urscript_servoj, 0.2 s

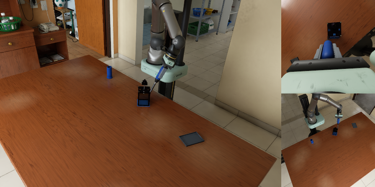R joints -28 20 34 113 -42 60 -53, 364 327 222, 36 -21 -91, -64 -76 -8, 31. Torso joints 482. Base. Camera 1305 1117 848, -60 -60 -53, -73 69 4
servoj([-0.4858, 0.3422, 0.5996, 1.9692, -0.7384, 1.0398, -0.9288])
rq_move(183)
set_torso([0.482])
set_base([0.000, 0.000, 0.0000])

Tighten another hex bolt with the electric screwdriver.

servoj([-0.4798, 0.3437, 0.6007, 1.9696, -0.7309, 1.0328, -0.9362])
rq_move(206)
